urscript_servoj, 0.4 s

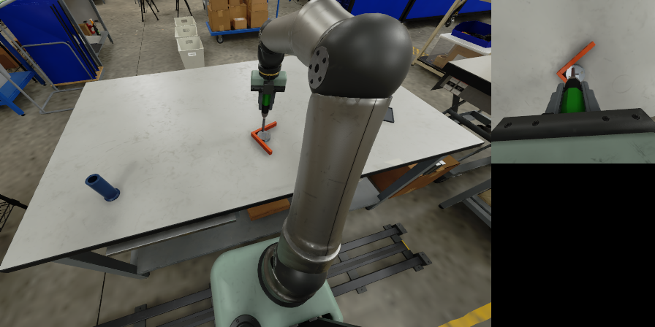R joints 22 17 15 92 -5 70 12, 538 -83 145, 3 -1 -100, -30 -95 0, 27. Torso joints 307. Base. Camera 4 131 551, 58 -15 -80, -25 -97 0
servoj([0.3769, 0.3040, 0.2680, 1.6081, -0.0913, 1.2179, 0.2121])
rq_move(192)
set_torso([0.307])
set_base([0.000, 0.000, 0.0000])

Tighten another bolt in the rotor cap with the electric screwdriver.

servoj([0.3781, 0.3101, 0.2688, 1.6093, -0.0866, 1.2209, 0.2102])
rq_move(255)
set_base([0.000, 0.000, 0.0001])
